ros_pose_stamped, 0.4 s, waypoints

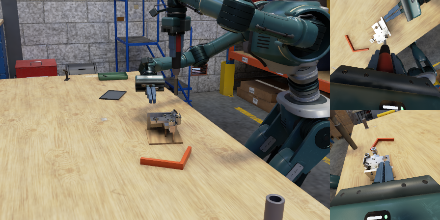R 527 50 875, -7 91 -41, 100 8 2, 3. L 449 104 1056, -1 0 -100, -65 -76 0, 31. Base. Camera 585 1378 1267, -7 -95 -31, -100 7 1
right_pose: {position: {x: 0.5274, y: 0.0501, z: 0.8753}, orientation: {x: -0.564, y: -0.621, z: -0.375, w: 0.395}}
right_gripper: {position: 0.0030}
left_pose: {position: {x: 0.4485, y: 0.1036, z: 1.0564}, orientation: {x: -0.938, y: 0.347, z: 0.004, w: 0.000}}
left_gripper: {position: 0.0310}
base: {forward: 0.0000, left: 0.0000, turn_left: 0.000}

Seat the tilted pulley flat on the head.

right_pose: {position: {x: 0.5000, y: 0.0559, z: 0.8836}, orientation: {x: -0.494, y: -0.777, z: -0.296, w: 0.255}}
right_gripper: {position: 0.0400}
left_pose: {position: {x: 0.4519, y: 0.1663, z: 1.0535}, orientation: {x: -0.965, y: 0.264, z: 0.003, w: -0.001}}
left_gripper: {position: 0.0002}
